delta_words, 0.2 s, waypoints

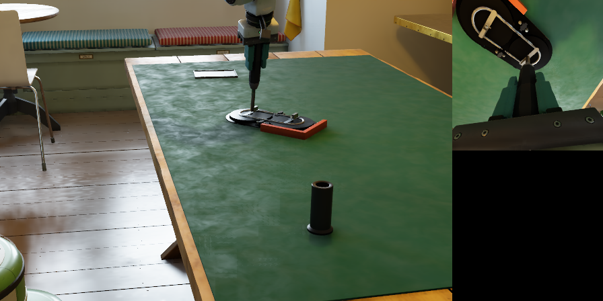R 80 407 1810, -3 95 32, -95 8 -32, 28. Base. Camera 578, 0 34 94, 100 0 0

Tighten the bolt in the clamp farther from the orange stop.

R left 1 up 2 away 6 tipnear 2 close 28 B500500500
